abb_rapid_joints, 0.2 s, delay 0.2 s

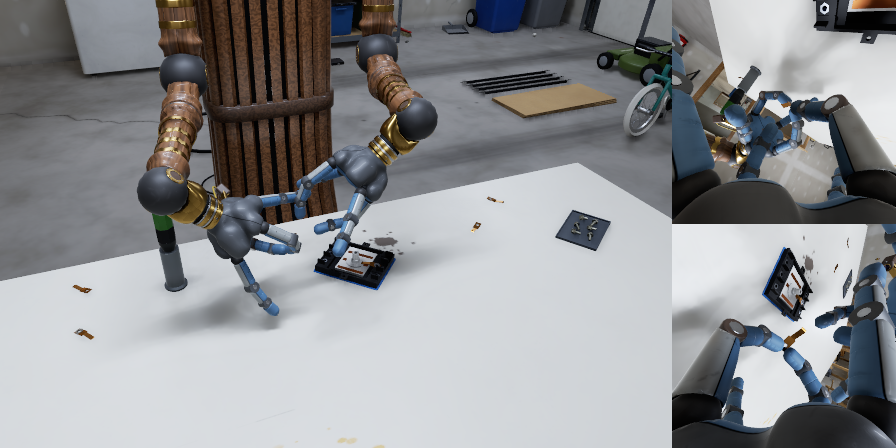R joints 7 2 7 85 48 -99 -51, 539 -137 111, 0 77 -64, 77 41 49, 7, tips 0 -14 162, 127 0 172, 0 13 162, -121 0 174. L joints -25 -1 11 96 48 -83 -84, 519 -83 162, -1 -76 -65, 11 65 -75, 34, tips 0 27 179, 146 0 158, 0 -26 179, -146 0 157. Torso joints 582. Base. Camera 1364 -363 745, -77 30 -56, 36 93 1
T_ROB_R: MoveAbsJ [7.2,2.3,6.8,85.0,48.4,-98.9,-50.9], vmax, fine, tool0;
T_ROB_R: g_MoveTo 6.6;
T_ROB_R: Set_thumb [0.0,-13.6,162.4];
T_ROB_R: Set_index [127.1,-0.2,172.3];
T_ROB_R: Set_middle [0.0,12.6,162.0];
T_ROB_R: Set_ring [-121.1,-0.2,174.1];
T_ROB_L: MoveAbsJ [-25.3,-0.6,11.3,95.7,48.3,-83.2,-83.6], vmax, fine, tool0;
T_ROB_L: g_MoveTo 33.5;
T_ROB_L: Set_thumb [0.0,26.6,178.8];
T_ROB_L: Set_index [145.6,0.1,157.6];
T_ROB_L: Set_middle [0.3,-26.5,178.7];
T_ROB_L: Set_ring [-146.2,-0.1,157.4];
Set_torso [582.5];
Set_base [0.0,0.0,0.0];

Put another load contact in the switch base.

T_ROB_R: g_MoveTo 0.0;
T_ROB_R: Set_thumb [0.0,-11.3,160.2];
T_ROB_R: Set_index [131.1,-0.2,169.0];
T_ROB_R: Set_middle [0.0,9.0,158.7];
T_ROB_R: Set_ring [-120.8,0.4,174.0];
T_ROB_L: MoveAbsJ [-25.8,-0.5,10.8,94.6,48.2,-81.4,-83.6], vmax, fine, tool0;
T_ROB_L: g_MoveTo 33.9;
T_ROB_L: Set_thumb [0.0,26.0,178.5];
T_ROB_L: Set_index [145.8,0.2,157.6];
T_ROB_L: Set_middle [0.2,-26.5,179.0];
T_ROB_L: Set_ring [-146.5,-0.1,157.3];
